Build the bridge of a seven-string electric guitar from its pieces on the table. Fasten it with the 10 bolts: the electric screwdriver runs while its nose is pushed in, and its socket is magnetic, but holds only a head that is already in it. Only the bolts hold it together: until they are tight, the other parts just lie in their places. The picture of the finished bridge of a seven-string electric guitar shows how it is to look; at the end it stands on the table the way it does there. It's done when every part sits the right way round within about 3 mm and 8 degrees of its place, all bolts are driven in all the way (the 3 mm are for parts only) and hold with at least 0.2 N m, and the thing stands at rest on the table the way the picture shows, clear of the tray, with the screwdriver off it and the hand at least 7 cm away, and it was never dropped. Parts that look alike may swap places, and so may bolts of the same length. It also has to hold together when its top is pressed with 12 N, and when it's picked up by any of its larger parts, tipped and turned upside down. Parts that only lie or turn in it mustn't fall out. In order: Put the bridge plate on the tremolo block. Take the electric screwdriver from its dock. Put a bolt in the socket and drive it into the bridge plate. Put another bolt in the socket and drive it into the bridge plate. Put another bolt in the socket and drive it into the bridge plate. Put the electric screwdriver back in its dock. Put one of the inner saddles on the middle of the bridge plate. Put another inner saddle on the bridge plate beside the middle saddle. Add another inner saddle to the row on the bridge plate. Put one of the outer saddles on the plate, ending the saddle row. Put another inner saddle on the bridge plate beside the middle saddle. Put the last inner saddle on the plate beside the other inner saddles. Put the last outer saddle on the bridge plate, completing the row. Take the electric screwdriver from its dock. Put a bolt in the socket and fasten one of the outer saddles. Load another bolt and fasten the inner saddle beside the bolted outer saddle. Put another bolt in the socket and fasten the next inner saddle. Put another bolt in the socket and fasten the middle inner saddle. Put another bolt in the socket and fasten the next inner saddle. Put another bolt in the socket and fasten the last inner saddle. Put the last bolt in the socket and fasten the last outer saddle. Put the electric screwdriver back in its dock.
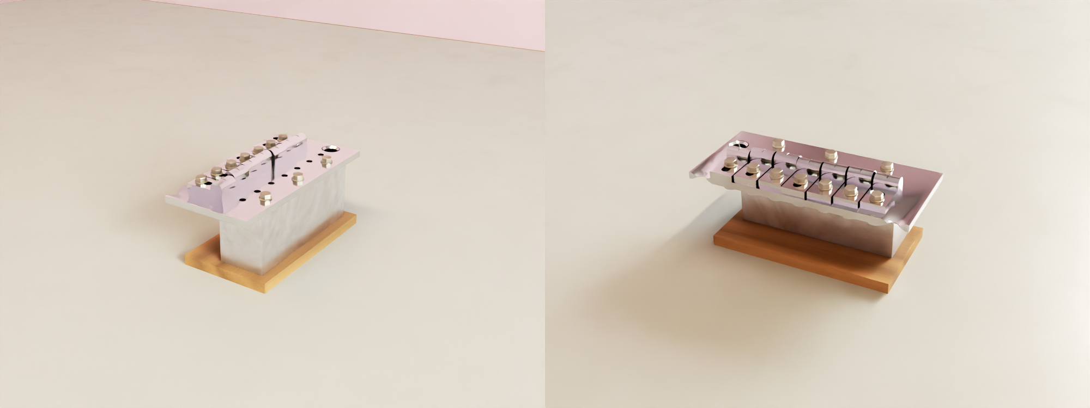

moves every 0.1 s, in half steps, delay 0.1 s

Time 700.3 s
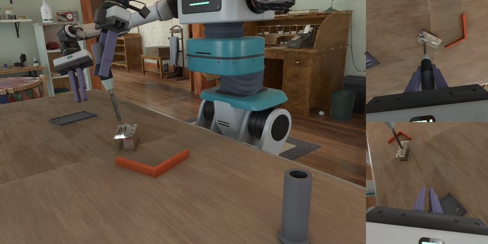C518 R407565511521586454404526505013e431501606 L444536454475593471556490418034e518475424

R424522537546524510500 L501500502499500498500
R428528537544524511500
R434534535541524514500
R447540529535522513500
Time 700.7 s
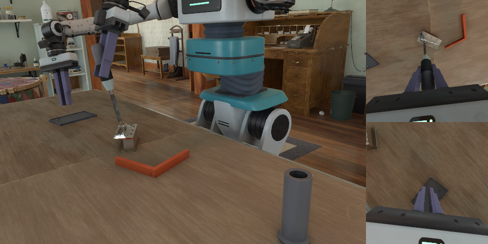C518 R391571519508598482405513530013e427499593 L444536454476593471556489418034e518475425

R459544521527518511500
R470542513521512510500
R482534510514508507500
R493522504508504504500
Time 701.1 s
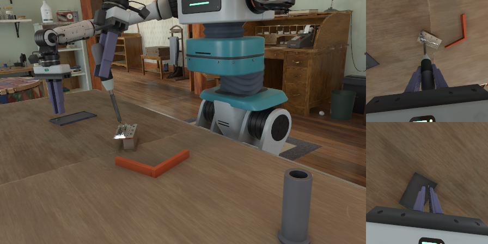C518 R384579522500600498409501541013e426500584 L444536454476593471556489418034e518475424

R499512503
R500506500
hold
R502500499
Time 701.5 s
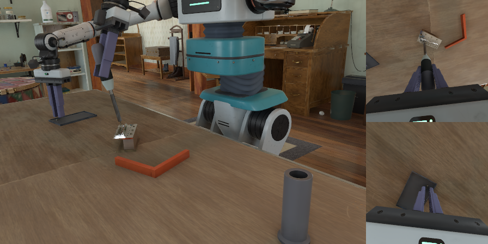C518 R384581522500600500409500541013e426501584 L444536454476593471556489418034e518475424

hold
hold
hold
hold
hold
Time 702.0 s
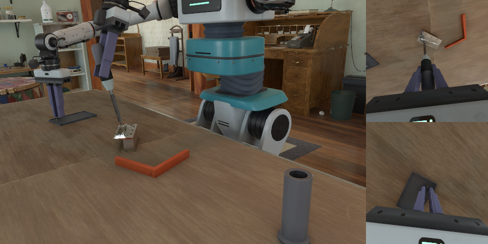C518 R384581522500600500409500541013e426501584 L444536454476593471556489418034e518475424

hold
hold
hold
hold
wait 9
